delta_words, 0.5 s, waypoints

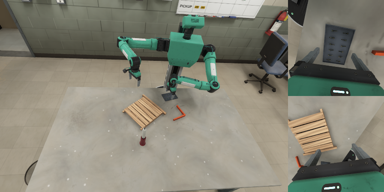R -18 876 994, 0 100 1, -64 0 77, 106. L 346 1090 1069, 0 100 0, 34 0 -94, 110. Base. Camera 1127, 6 73 68, 100 -8 0

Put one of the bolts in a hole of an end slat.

R right 0 tipaway 0 L up 46 tipaway 0 B500500500
